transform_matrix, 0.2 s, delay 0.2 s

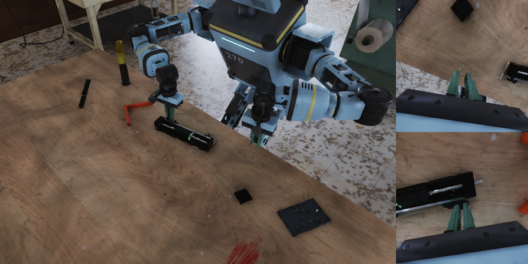R 461 -113 47, 0 1 -100, 22 -97 -1, 7. L 401 289 121, 0 1 -100, 22 -97 0, 14. Base. Camera 1092 660 879, -53 -50 -68, -70 72 1
right matrix: 0.975 0.223 -0.001 0.461 0.223 -0.975 0.007 -0.113 0.000 -0.007 -1.000 0.047; gripper: 0.007
left matrix: 0.975 0.224 0.001 0.401 0.224 -0.975 0.005 0.289 0.002 -0.005 -1.000 0.121; gripper: 0.014
base: 0.000 0.000 0.000

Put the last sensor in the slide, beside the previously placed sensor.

right matrix: 0.969 0.246 0.002 0.462 0.246 -0.969 0.003 -0.111 0.003 -0.002 -1.000 0.040; gripper: 0.000
left matrix: 0.975 0.224 0.004 0.401 0.224 -0.975 0.007 0.289 0.005 -0.006 -1.000 0.121
